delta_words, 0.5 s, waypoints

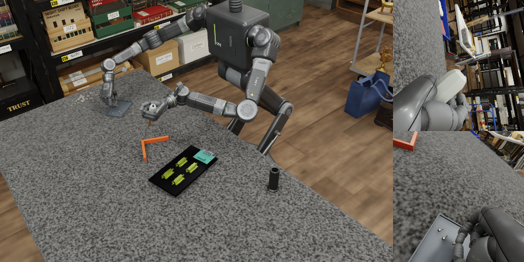R -499 1127 1696, 20 98 -5, -27 1 -96, 0, tips 18 39 105, 20 52 107, 7 45 63, -10 43 56, -22 42 51. L -302 900 1336, -96 -27 -9, 2 -39 92, 0, tips 34 -65 102, 20 -41 64, 5 -39 65, -10 -35 61, -23 -33 58. Base. Camera 1155, -3 61 79, 100 5 0

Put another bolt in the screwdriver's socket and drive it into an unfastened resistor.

R right 15 up 19 near 15 tipaway 2 cw 6 tipright 7 open 1t501511493i502489492m500499501r500500500l500500500 L right 0 tipaway 0t500500500i500494493m500492495r499492494l501493491 B500500500
